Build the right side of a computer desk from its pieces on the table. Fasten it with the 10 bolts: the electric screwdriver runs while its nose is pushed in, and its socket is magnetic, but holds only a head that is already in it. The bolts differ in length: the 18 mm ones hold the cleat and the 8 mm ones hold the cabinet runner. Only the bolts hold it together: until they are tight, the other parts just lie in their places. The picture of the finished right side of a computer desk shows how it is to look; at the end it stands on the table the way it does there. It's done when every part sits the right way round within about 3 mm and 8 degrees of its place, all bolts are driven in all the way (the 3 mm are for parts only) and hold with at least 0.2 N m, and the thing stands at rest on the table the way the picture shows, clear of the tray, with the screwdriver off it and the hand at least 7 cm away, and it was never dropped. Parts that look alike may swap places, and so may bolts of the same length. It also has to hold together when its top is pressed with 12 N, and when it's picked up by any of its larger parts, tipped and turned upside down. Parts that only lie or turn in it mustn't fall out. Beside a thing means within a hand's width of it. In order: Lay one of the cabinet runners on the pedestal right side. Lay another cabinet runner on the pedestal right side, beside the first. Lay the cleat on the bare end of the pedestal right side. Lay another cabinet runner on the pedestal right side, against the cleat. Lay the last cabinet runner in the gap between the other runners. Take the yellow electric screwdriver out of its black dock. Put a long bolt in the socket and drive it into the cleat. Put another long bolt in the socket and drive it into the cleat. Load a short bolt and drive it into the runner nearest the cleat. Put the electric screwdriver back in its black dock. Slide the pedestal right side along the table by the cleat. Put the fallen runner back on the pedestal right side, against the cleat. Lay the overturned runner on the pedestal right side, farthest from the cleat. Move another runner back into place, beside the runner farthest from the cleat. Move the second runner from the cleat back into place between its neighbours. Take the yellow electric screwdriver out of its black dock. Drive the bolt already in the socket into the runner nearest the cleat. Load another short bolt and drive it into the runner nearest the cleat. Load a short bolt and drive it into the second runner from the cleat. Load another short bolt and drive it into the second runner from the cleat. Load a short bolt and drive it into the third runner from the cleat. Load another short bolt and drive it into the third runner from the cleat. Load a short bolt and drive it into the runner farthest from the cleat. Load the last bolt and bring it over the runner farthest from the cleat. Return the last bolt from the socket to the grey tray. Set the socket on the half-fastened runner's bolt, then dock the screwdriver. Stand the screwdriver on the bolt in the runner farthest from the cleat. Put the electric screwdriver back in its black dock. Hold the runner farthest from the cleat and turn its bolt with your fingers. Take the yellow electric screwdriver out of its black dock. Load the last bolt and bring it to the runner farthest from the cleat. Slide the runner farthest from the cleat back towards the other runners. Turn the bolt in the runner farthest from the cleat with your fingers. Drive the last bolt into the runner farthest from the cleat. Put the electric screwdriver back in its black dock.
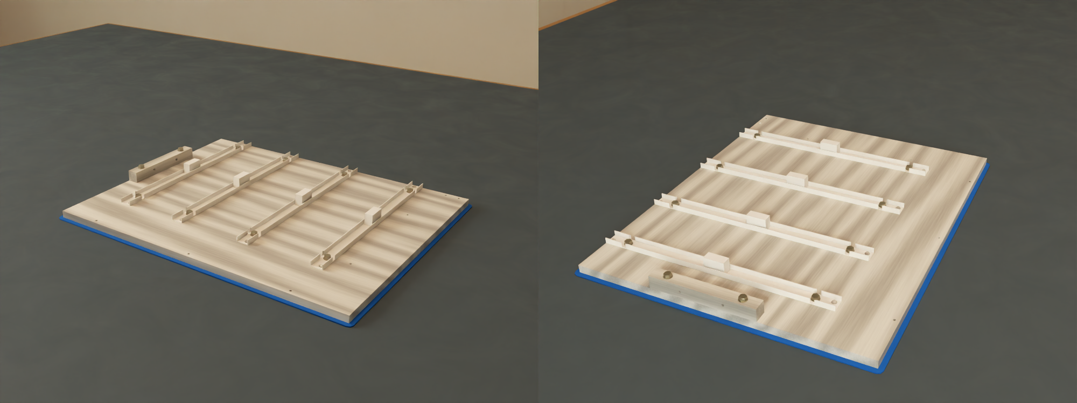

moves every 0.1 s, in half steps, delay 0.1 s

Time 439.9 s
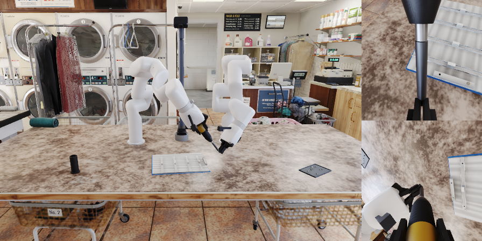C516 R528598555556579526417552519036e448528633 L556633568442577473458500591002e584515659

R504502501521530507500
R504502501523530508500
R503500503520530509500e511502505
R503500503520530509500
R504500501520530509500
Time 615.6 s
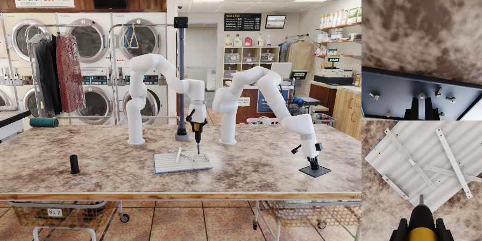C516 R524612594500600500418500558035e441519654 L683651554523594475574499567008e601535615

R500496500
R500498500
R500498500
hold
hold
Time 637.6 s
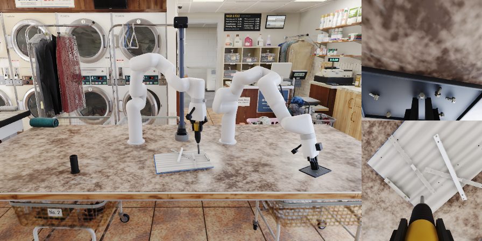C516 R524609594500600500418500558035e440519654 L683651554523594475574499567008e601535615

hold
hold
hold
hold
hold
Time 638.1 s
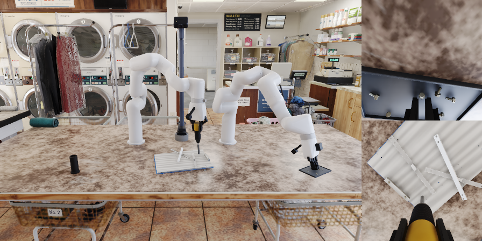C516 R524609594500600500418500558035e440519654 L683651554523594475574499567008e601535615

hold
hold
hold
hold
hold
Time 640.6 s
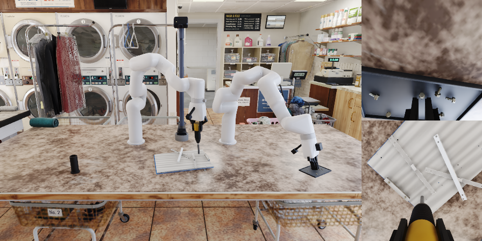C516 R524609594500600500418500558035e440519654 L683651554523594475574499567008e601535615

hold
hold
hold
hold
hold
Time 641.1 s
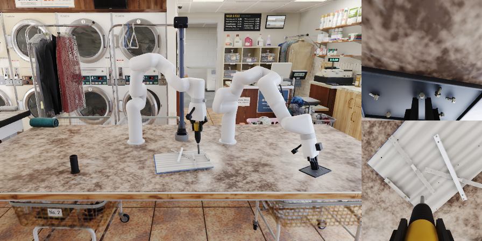C516 R524609594500600499418500558035e440518654 L683651554523594475574499567008e601535615

hold
hold
hold
hold
hold
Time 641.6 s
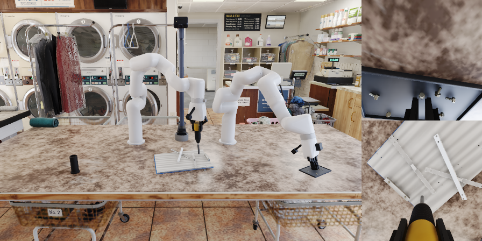C516 R524609594500600500418500558035e440519654 L683651554523594475574499567008e601535615

hold
hold
hold
R500500500
hold
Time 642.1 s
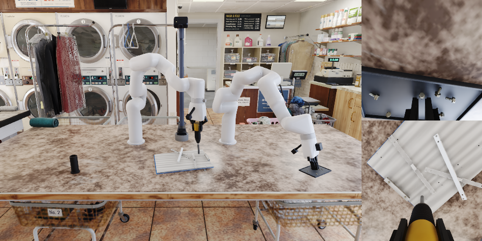C516 R524609594500600500418500558035e440519654 L683651554523594475574499567008e601535615

hold
hold
hold
hold
hold
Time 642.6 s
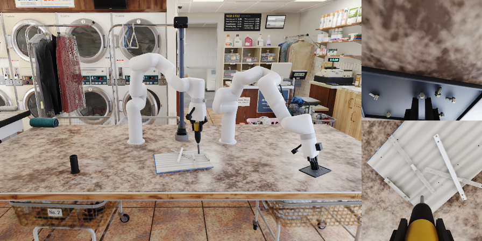C516 R524609594500600500418500558035e440519654 L683651554523594475574499567008e601535615

hold
hold
hold
hold
hold
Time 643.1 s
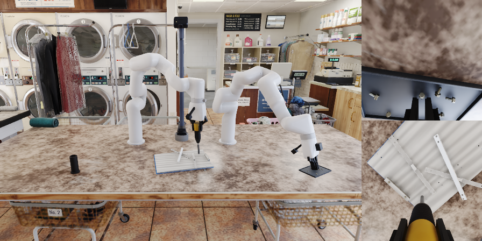C516 R524609594500600500418500558035e440519654 L683651554523594475574499567008e601535615

hold
hold
hold
hold
hold
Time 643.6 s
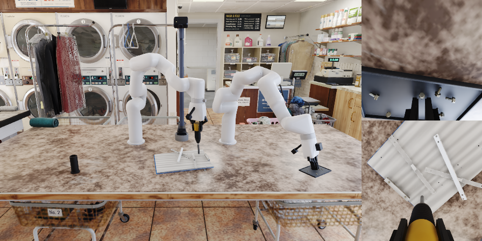C516 R524609594500600500418500558035e440519654 L683651554523594475574499567008e601535615

R500502502
R502500500
hold
hold
hold
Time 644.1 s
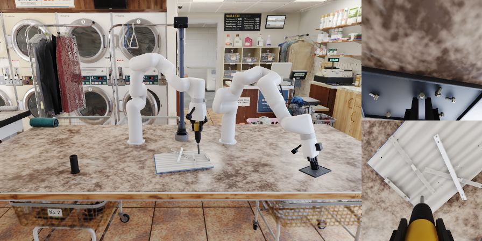C516 R524609594500600500418500558035e440519654 L683651554523594475574499567008e601535615

R500500502
hold
hold
R502502500
hold
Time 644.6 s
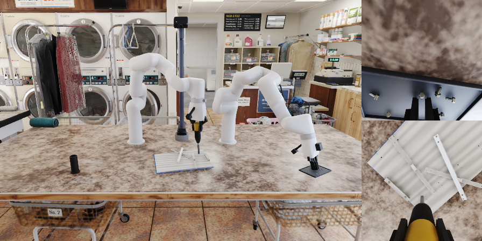C516 R524609594500600499418500558035e440519654 L683651554523594475574499567008e601535615

R500500500
hold
hold
hold
hold
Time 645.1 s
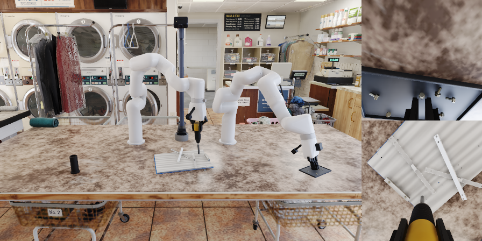C516 R524609594500600500418500558035e440519654 L683651554523594475574499567008e601535615

R501502502
R501500502
hold
hold
R500504500
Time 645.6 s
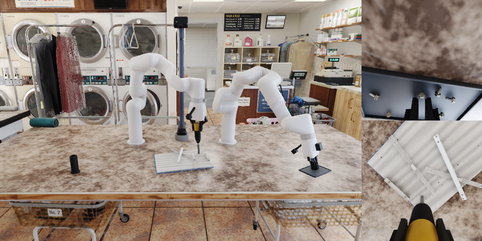C516 R524609594500600500418500558035e440519654 L683651554523594475574499567008e601535615

R500500500
hold
R500502502
hold
hold
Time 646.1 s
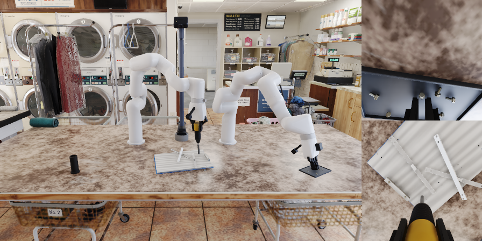C516 R524609594500600500418500558035e440519654 L683651554523594475574499567008e601535615

R500500500
hold
hold
hold
hold
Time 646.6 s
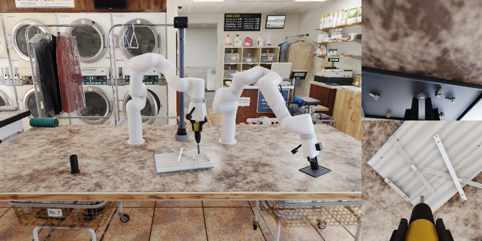C516 R524609594500600500418500557035e440518654 L683651554523594475574499567008e601535615

hold
R502502500
R501500502
hold
hold
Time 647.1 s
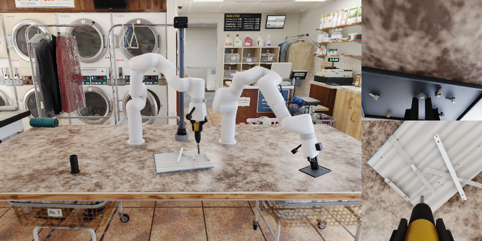C516 R524609594500600500418500558035e440519654 L683651554523594475574499567008e601535615

R500500500
hold
hold
hold
hold
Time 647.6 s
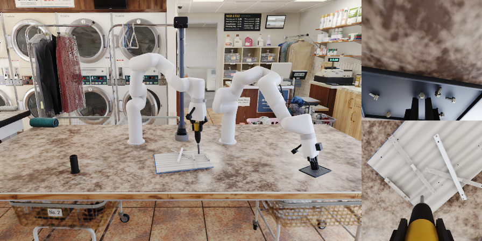C516 R524609594500600500418500558035e440519654 L683651554523594475574499567008e601535615

hold
hold
hold
hold
hold
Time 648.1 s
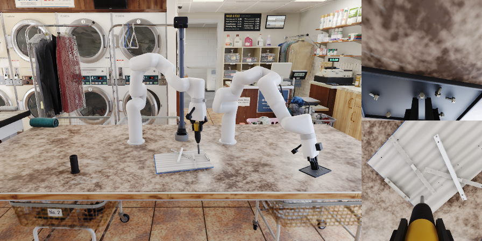C516 R524609594500600500418500558035e440519654 L683651554523594475574499567008e601535615

hold
hold
hold
hold
hold
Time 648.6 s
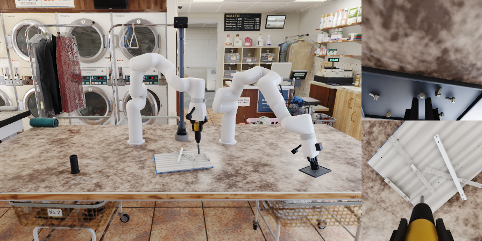C516 R524609594500600499418500558035e440519654 L683651554523594475574499567008e601535615

R500504500
R500502502
hold
hold
hold
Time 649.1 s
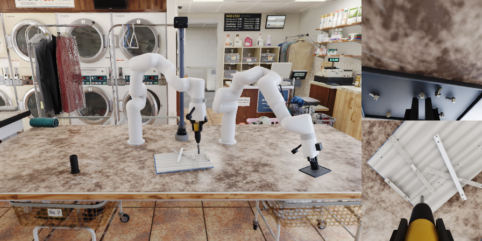C516 R524609594500600500418500558035e440519654 L683651554523594475574499567008e601535615

hold
hold
hold
hold
hold
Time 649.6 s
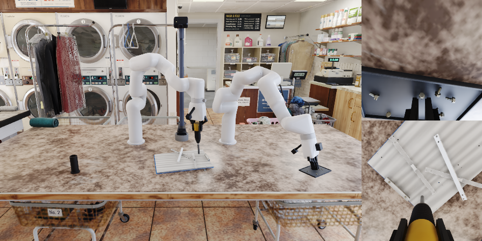C516 R524609594500600499418500558035e440518654 L683651554523594475574499567008e601535615

R500500500
hold
hold
hold
R502502500
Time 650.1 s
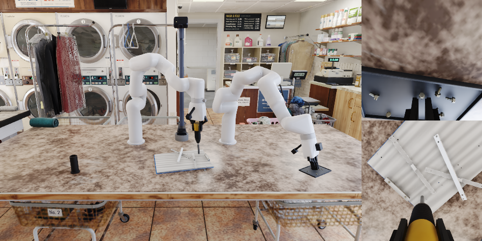C516 R524609594500600499418500558035e440518654 L683651554523594475574499567008e601535615

R500500500
hold
hold
hold
hold
